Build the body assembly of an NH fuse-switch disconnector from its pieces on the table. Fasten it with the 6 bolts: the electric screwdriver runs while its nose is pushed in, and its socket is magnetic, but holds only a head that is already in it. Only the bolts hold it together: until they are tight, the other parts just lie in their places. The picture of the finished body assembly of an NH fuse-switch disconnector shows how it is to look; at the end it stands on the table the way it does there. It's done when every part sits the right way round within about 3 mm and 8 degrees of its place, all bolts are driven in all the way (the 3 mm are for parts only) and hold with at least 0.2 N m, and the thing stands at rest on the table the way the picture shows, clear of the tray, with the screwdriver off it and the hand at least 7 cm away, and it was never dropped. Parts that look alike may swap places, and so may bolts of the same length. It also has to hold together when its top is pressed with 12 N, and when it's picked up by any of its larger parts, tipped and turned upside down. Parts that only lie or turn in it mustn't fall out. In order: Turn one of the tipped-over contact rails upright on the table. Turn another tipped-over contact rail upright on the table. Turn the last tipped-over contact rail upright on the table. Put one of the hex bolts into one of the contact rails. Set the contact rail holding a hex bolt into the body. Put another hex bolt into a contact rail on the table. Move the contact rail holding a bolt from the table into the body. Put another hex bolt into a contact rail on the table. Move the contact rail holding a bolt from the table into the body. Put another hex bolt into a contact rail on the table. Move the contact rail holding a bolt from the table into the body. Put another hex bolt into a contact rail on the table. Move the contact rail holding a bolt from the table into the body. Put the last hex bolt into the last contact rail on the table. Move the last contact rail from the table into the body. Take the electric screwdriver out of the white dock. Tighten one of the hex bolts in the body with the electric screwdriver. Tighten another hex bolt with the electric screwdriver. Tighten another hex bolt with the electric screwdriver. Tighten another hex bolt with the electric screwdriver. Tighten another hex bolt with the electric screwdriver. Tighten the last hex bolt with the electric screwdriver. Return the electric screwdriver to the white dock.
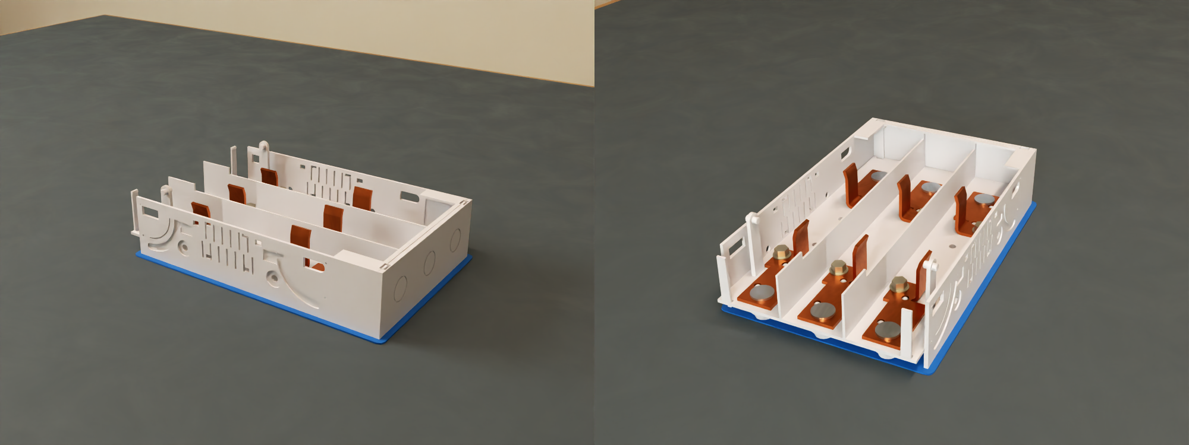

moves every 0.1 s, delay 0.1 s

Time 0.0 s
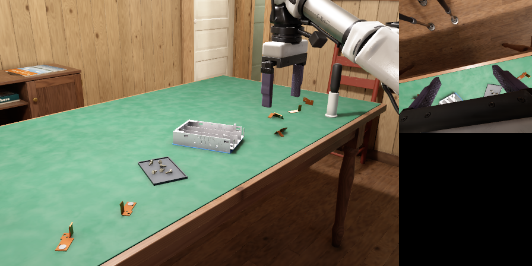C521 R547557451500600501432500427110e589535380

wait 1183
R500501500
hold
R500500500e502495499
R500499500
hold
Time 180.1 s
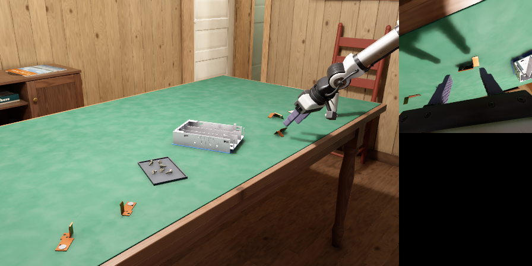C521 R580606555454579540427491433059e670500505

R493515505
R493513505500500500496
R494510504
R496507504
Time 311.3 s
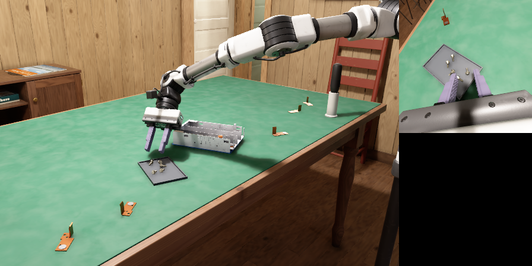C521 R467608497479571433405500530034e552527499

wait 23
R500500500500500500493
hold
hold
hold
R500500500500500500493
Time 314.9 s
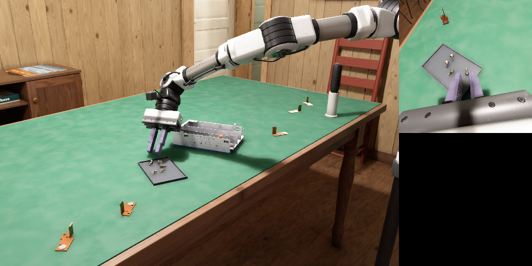C521 R467609496479571433405500530016e552528500

R497511492
R498508493
R498505495
R499502497
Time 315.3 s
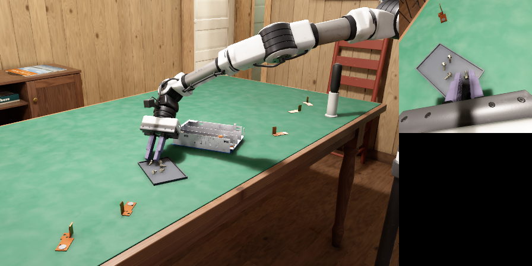C521 R465614493479571433405500530016e552531501

R500501498
hold
hold
hold
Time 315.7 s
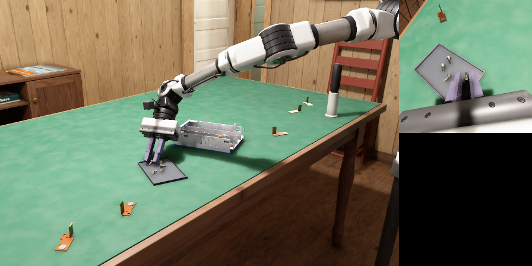C521 R465615492479571433405500530016e552532501

hold
R500500500500500500484
hold
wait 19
R500498500
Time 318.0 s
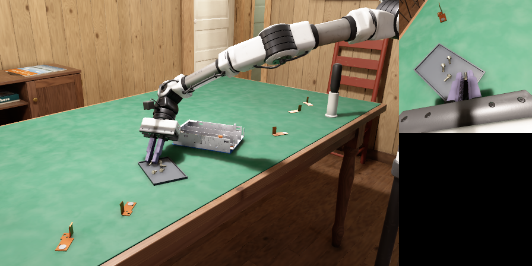C521 R465615492479571433405500530011e552532501

R500494500
R502489503
R507484509501501498500
R514483516502502496500
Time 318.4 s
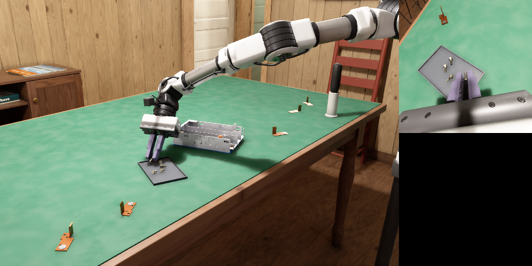C521 R466611493479571433405500530011e552530499

R522484525503503495500
R528487533503504493500
R532488537503505492500
R535489538504505492500
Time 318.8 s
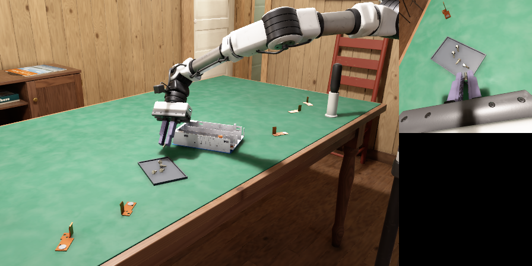C521 R476605505481575437407507536011e553521494

R536490539504504492500
R536491539504504492500
R535492540504505492500
R536495540505506492500
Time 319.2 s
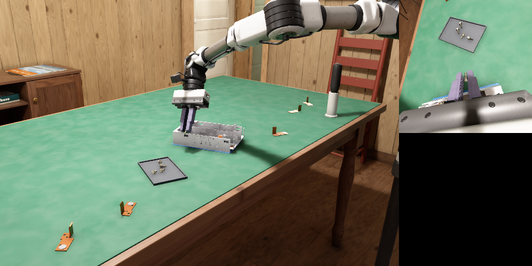C521 R491600521485581443411514543011e553515492

R537498540505506492500e499501503
R538501540505505492500
R539503541505505492500
R539503542504506493500
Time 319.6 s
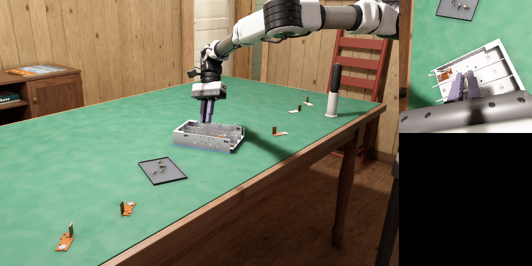C521 R507599538490586450417521552011e553514493

R538502541504506493500
R537501540505506493500
R537500541506506493500
R536501541505507493500
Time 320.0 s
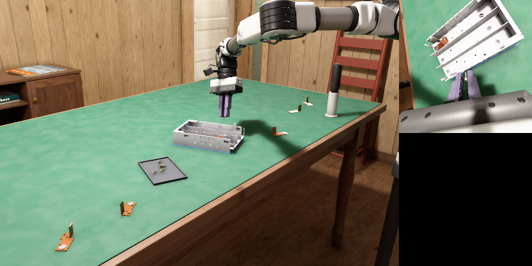C521 R524600556494590456425525561011e551516499

R536501540505507493500
R536501539505506494500e497511519
R536500539506506494500
R536499540506506494500
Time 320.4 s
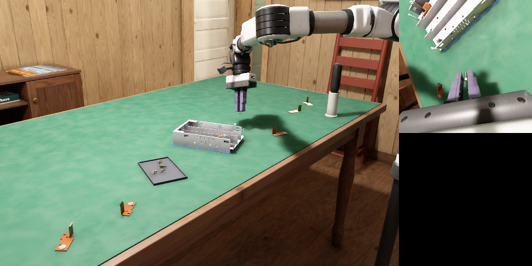C521 R540601574499593464434526570011e550519507

R536499541505507494500
R537502541505507494500
R537501541506507494500
R536500541506506495500
